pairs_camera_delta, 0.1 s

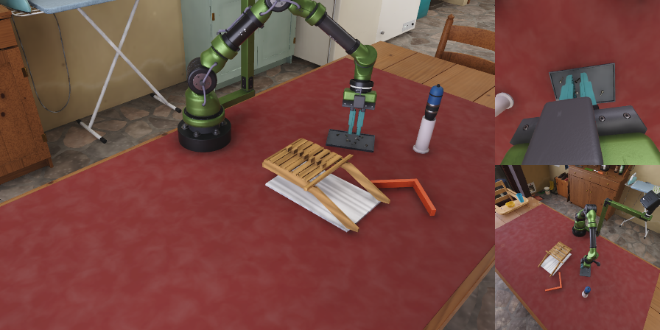R 329 -107 1382, -6 94 35, -97 -14 19, 13. Camera 771, 1 -82 -58

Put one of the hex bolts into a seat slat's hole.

position x=+4 y=+2 z=+0 rotation rx=-1.5 ry=+2.6 rz=+2.1
